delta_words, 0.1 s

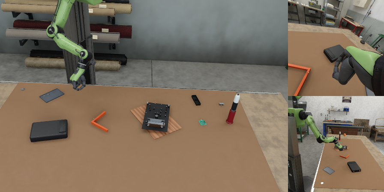R -356 1007 1376, 19 97 -18, -72 1 -70, 0, tips 18 39 106, 20 51 108, 7 45 63, -11 43 56. Base. Camera 1953, 3 60 80, 100 -4 0

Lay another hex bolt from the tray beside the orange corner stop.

R right 36 up 38 near 18 tipnear 2 ccw 3 tipright 1t501507496i501495497m500500500r500500500 B500500500
